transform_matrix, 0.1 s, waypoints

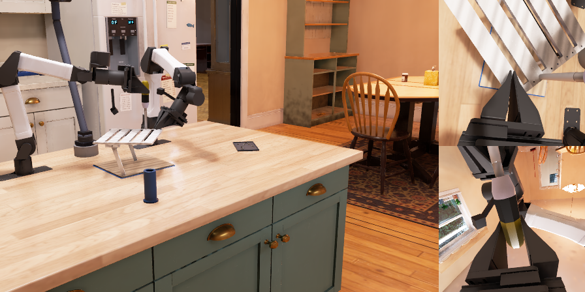R 280 113 286, 47 88 -11, -88 47 0, 27. L 335 117 154, -10 -62 -78, -100 6 8, 3. Camera 1772 -1031 548, -67 70 -25, 72 69 0
right matrix: -0.053 -0.882 0.469 0.280 -0.096 0.472 0.877 0.113 -0.994 0.002 -0.109 0.286; gripper: 0.027
left matrix: 0.007 -0.995 -0.099 0.335 -0.786 0.056 -0.615 0.117 0.618 0.082 -0.782 0.154; gripper: 0.003

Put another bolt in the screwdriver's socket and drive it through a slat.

right matrix: -0.017 -0.877 0.480 0.278 -0.036 0.480 0.876 0.107 -0.999 -0.002 -0.040 0.324; gripper: 0.018
left matrix: 0.004 -0.995 -0.097 0.335 -0.780 0.058 -0.623 0.117 0.625 0.078 -0.777 0.154
